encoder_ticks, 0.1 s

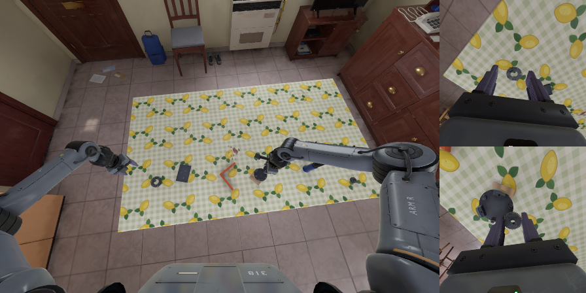R joints 75 40 -125 92 -45 -13 -119, 405 -274 141, 0 -1 -100, 98 -19 0, 37. L joints 44 66 -74 79 -60 -11 -38, 398 501 173, -1 -1 -100, 71 -70 0, 60. Torso joints 713. Base. Head 0 69. Camera 216 0 980, 36 0 -93, 0 -100 0
2903,2505,620,3095,1531,1900,695,37,2547,2804,1205,2950,1364,1918,1621,60,713,0,0,2048,2048,2830

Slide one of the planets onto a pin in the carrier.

2902,2504,621,3094,1530,1900,696,27,2547,2804,1205,2950,1364,1918,1621,60,713,0,0,2048,2046,2830
